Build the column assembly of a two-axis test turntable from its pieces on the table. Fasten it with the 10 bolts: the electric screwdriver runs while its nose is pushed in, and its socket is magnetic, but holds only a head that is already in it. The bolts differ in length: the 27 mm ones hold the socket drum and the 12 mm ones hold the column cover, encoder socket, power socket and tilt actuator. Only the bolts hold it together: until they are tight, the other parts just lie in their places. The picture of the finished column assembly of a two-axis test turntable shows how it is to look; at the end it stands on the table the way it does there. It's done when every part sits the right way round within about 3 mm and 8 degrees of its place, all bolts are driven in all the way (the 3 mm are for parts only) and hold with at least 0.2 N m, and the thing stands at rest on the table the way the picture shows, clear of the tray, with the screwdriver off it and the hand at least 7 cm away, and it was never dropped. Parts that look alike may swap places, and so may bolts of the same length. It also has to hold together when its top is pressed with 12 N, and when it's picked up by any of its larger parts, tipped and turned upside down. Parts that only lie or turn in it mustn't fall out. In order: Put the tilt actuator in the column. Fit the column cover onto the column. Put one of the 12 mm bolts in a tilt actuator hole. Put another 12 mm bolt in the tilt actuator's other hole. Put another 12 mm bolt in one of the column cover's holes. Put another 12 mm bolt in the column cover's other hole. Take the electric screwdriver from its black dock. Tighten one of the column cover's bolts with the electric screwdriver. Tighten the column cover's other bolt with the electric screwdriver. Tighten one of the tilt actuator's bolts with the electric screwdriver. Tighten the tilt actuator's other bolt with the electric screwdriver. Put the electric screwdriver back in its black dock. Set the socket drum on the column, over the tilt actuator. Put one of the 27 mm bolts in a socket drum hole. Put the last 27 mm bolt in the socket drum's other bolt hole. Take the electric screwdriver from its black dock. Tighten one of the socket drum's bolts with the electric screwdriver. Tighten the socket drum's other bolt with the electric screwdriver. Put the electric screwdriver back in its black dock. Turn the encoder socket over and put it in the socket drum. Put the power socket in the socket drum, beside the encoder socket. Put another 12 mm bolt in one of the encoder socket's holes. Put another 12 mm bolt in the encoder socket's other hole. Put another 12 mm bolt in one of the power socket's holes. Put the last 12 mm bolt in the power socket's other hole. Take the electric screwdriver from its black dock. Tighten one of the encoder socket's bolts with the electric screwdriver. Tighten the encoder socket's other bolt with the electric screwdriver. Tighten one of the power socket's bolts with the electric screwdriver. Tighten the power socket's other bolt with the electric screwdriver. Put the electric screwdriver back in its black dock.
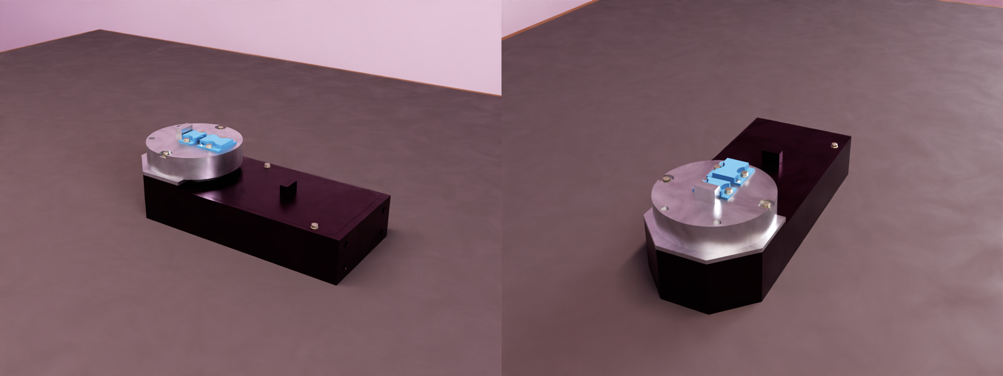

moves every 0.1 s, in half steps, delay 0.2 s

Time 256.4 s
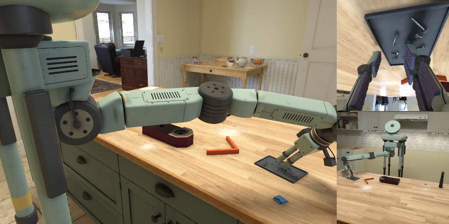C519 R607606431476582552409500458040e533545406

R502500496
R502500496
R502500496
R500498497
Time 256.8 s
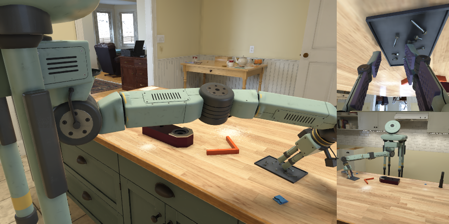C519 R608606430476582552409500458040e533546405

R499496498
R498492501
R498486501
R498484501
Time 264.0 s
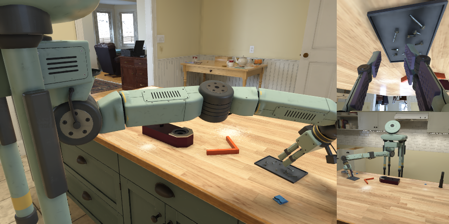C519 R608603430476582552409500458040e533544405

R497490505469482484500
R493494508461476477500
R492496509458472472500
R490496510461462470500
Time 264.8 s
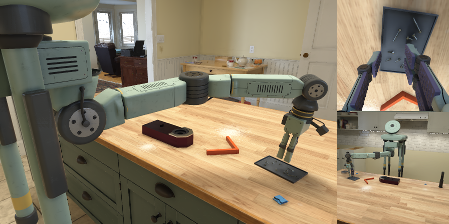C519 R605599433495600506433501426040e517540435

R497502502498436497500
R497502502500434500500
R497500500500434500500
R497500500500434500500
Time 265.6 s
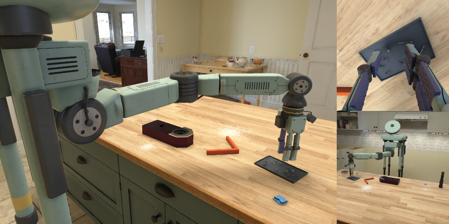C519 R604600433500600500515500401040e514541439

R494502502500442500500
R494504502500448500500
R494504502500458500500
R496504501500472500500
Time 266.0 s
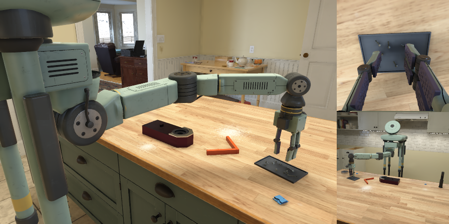C519 R603600433500600500562500421040e512541441

R497506500500482500500
R497508500
R498508501500496500500
hold
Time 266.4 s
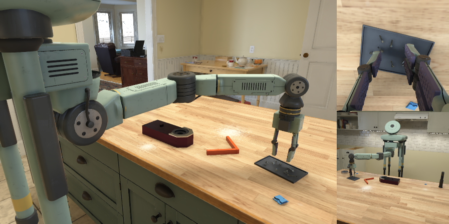C519 R602601433500600500576500435040e512542441

hold
hold
hold
hold
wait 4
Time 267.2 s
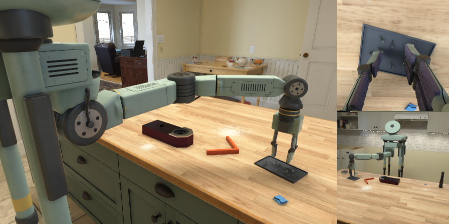C519 R602601434500600500576500435040e512542441

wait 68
R499500498
R494502492500496500500
R486502486500492500500
R480500480500488500500
R479500476500486500500
R481500479498488501500
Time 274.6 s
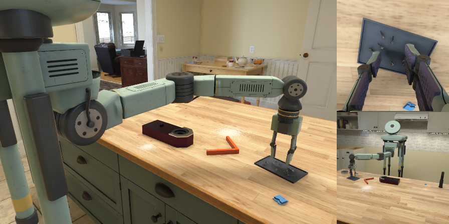C519 R599602431500600501580500439040e510542444

R487500487498494501500
R491500492498496501500
R495500494500496500500
R498500497
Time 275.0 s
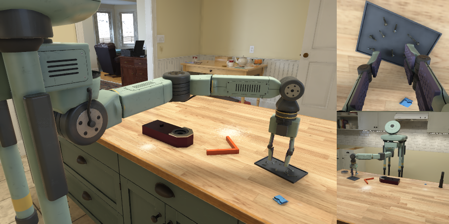C519 R596602428500600500583500444040e508541445

hold
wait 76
R500502500500500500471
R500508500
R500514500
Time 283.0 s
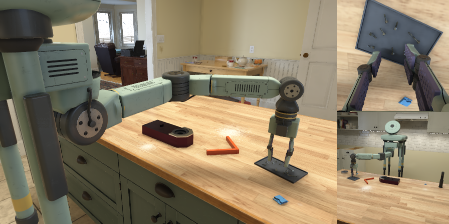C519 R596602427500600500584500445040e507541446

R499518498
R499518498
R500518500
R502518499
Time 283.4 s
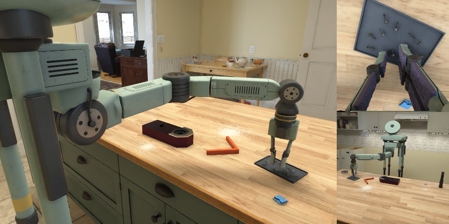C519 R596605427500600500584500445011e507543446

R502516499
R499514498
R500512500
R500510500
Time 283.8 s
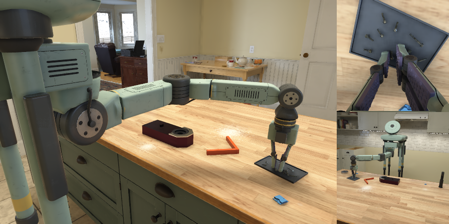C519 R596608427500600500584500445011e507545446

hold
hold
R498500501500500500494
R498500501500500500494
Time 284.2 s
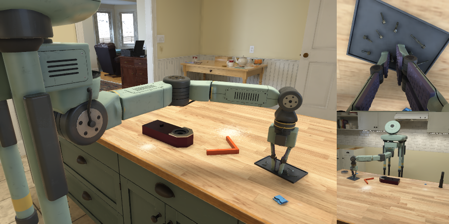C519 R596610427500600500584500445011e508545446

R501500502500500500495
hold
R500500500
hold
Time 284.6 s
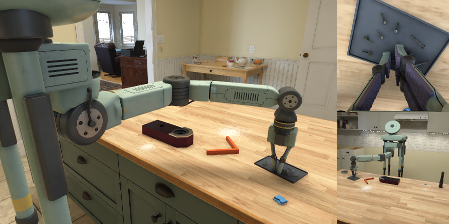C519 R596610427500600500584500445006e508545446

hold
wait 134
R498492501
R494478502
R486462511500498500500e486488514
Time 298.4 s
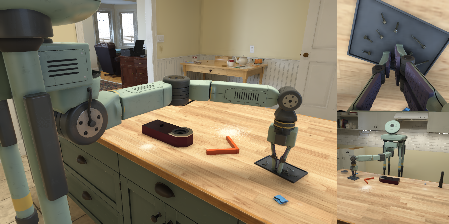C519 R596610427500600500584500445006e507545446

R475454520500494500500
R464446531500492500500
R454440542500490500500
R447436549498488501500
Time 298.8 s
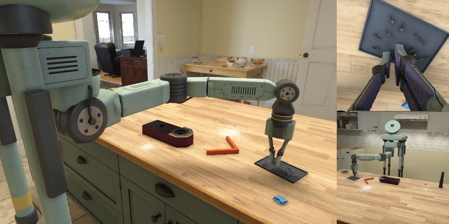C519 R593603429500600500585500447006e504543448

R440438553498488501500
R435446556498486501500
R427456560500486503500
R424466565501484502500
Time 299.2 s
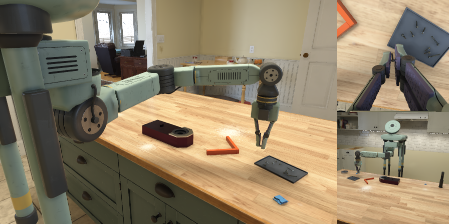C519 R582590439501600500589499454006e493536456

R422476566500484500500
R422488566498484501500
R420496566498484501500
R418504567500484503500e419510520
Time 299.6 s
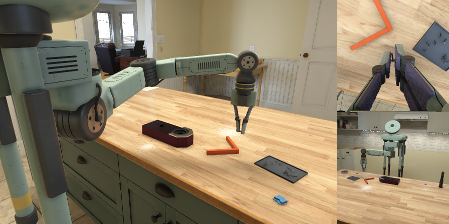C519 R565582454501600500594499465006e473532465

R421508568500484503500
R422516569498484501500
R424520568500484500500
R428526564501484502500
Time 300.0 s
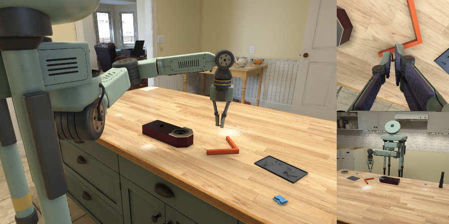C519 R550583466500600500597500475006e460533468

R433530560501486502500
R443532550500488500500
R453530540500490500500
R467526526500492500500
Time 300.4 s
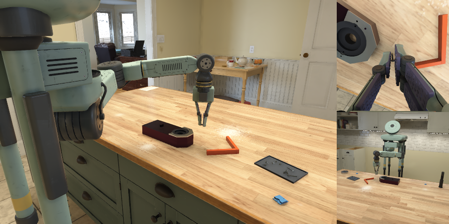C519 R533589481500600500599500487006e442537469

R483520514
R492516506
R497510502
R500506500
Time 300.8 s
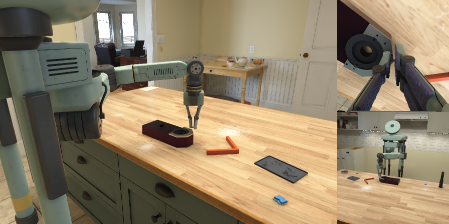C519 R527594486501600500600499492006e438539469

hold
hold
hold
hold
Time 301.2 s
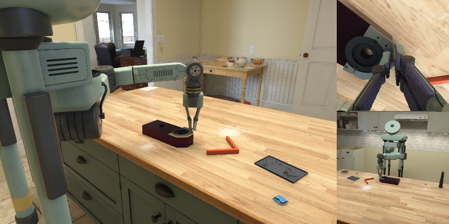C519 R527595486500600500600500492006e438540469

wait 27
R500506500
R499510498
R499512498
R500508500
R500506500
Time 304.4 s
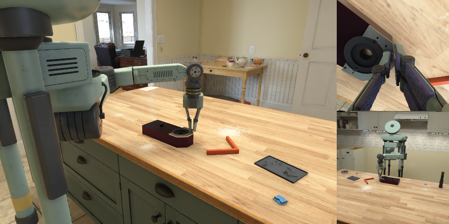C519 R527596486500600500600500492006e438540469

R500502500500500500506
hold
hold
hold
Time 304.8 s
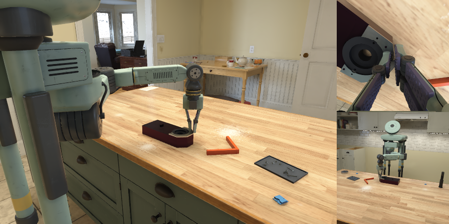C519 R527597486500600500600500492012e438541469

R500500500501498502500
R500498500506486501500
R500496500513474500500
R499496498523480500500
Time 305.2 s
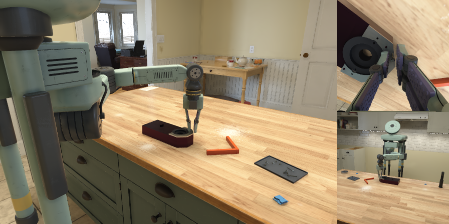C519 R527597486500600502600500496012e438540469

R500496497531492501500e494482499
R501496494537498502500
R501498494537500502500
R501500494538500503500
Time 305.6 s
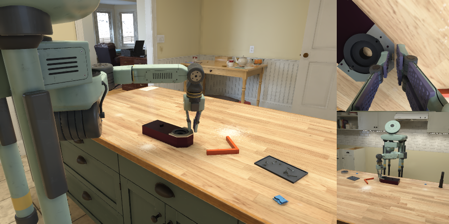C519 R527596486499598519600500505012e437537469

R501500494538500503500
R501500494537500502500
R501500494537500502500
R499500496538500503500
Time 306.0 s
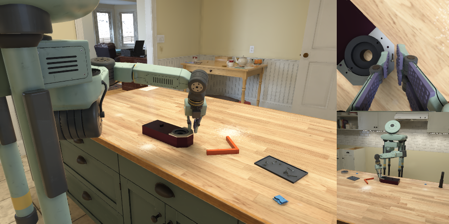C519 R527596484497589545600500505012e439532469

R499502496538500503500
R501502494538500503500
R501502494537500502500
R501502494537500502500
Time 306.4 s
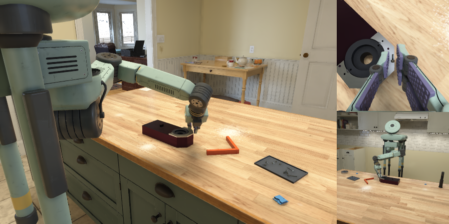C519 R527596483496571571600500505012e447528468

R501502494538500503500e558488493
R502504496538500503500e570478485
R500504497538500503500
R500504497537500502500e573496486
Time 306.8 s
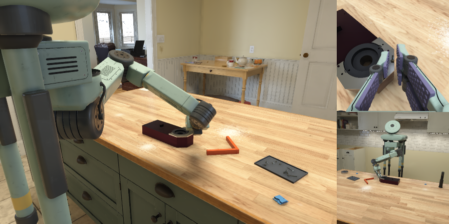C519 R527597482496549587600500505012e459525466

R499506496537500502500e578496482
R500502497531500501500
R500502497522500503500
R499502498511498501500
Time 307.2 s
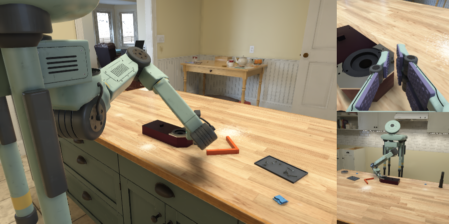C519 R527598482496527596600500505012e470524464

hold
R500500500
hold
hold
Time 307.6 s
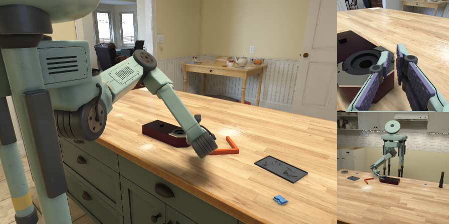C519 R527598481495519598600500505012e475527463

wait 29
R499504498
hold
R500504500
hold
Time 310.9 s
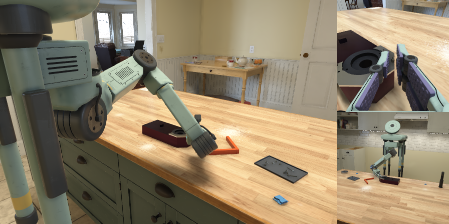C519 R527598481495520598600500505012e475527463

R500500500500500500488
hold
hold
hold
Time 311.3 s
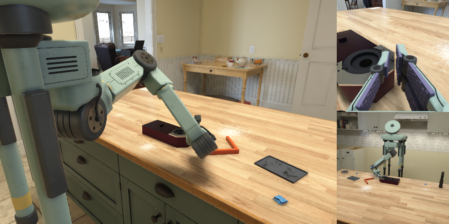C519 R527599481495520598600500505007e476528463

hold
hold
hold
hold
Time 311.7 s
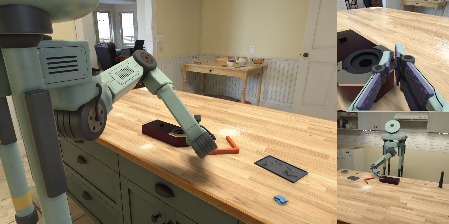C519 R527599481495520598600500505006e475527463

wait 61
R500498500
R500486500
R499472498
R494468499489504499500
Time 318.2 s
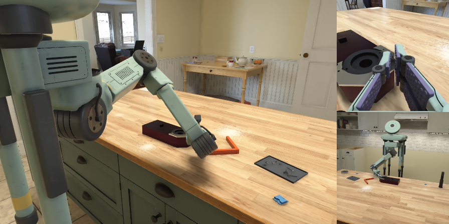C519 R527597481495520598600500505006e475527463

R487470500474506500500e440442501
R477476500459510499500
R473486495449512500500e373454506
R470490498440514501500e340500514
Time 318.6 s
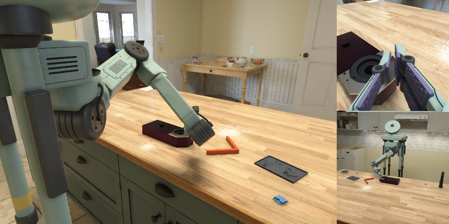C519 R524591481499536593600500501006e463516463

R468492502437514504500e335524508
R468492505437514504500
R468494502437516504500
R472494499438516506500
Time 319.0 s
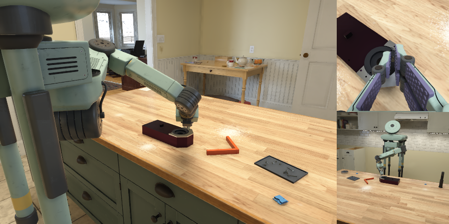C519 R518590481505568573600501493006e439516465

R473496501438514508500
R476500501439514510500
R476504501442514510500
R480510500452512510500
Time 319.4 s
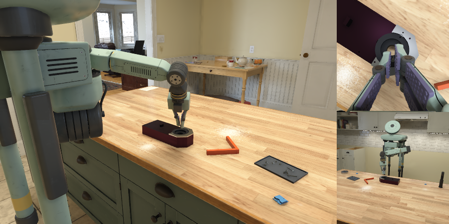C519 R512588481506593536598500481006e420518461

R484516500460510511500
R490520500475506507500
R494520502488502504500
R496516501
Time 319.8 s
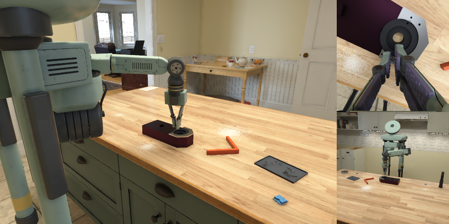C519 R508591481501600502596500473006e419526463

R500512500498500501500
R500506500
hold
hold
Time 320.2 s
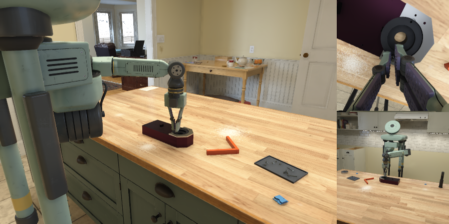C519 R508594481500600500596500473006e419528464

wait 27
R500504500
R502506499
R502508499
R500506500
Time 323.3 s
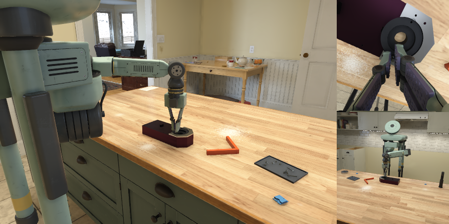C519 R508594481500600500596500473006e419528464

R498506501
R500506500
R500506500
R500504500
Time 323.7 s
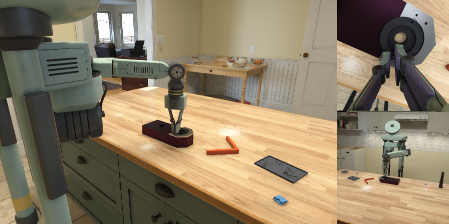C519 R508596481500600500596500473006e419529464

R500502500
hold
hold
hold
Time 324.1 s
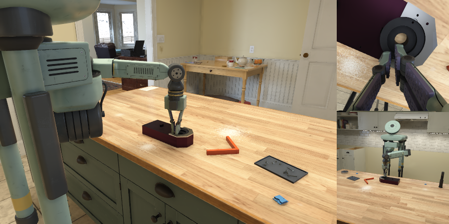C519 R508596481500600500596500473006e419529464

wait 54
R501502502500500500515
R501502502500500500506
R500500500
hold
R500496500
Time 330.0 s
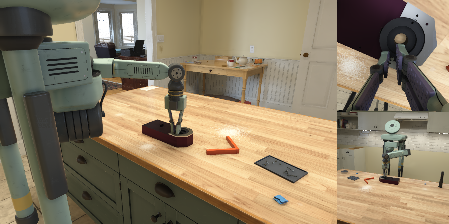C519 R508597481500600500596500473015e419529464

R502492499
R503484498
R505478496500502500500e503496500
R514476492503506500528
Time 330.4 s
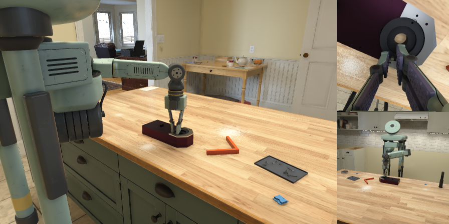C519 R508595481500600500596500473012e420528464

R530478484506514498500
R550476476509522498500
R566472471510528497500
R575470466511530494500
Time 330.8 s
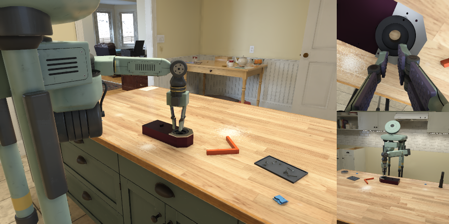C519 R513591479501600503594500466026e424526465

R577470462512532493500
R576474461514534492500
R579480461513536490500
R579482461510536490500
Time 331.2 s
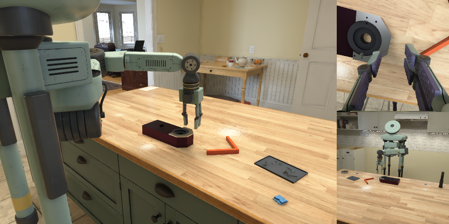C519 R526585472505599509586500449040e433523466

R580484462510536490500
R577488462511534489500
R576492463510534487500
R574496462507534487500
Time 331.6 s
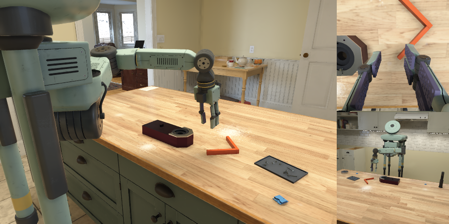C519 R545581463516597516567501426040e447522467

R576496461507536487500
R574500462507534487500
R574508462506536485500
R573518463506534485500
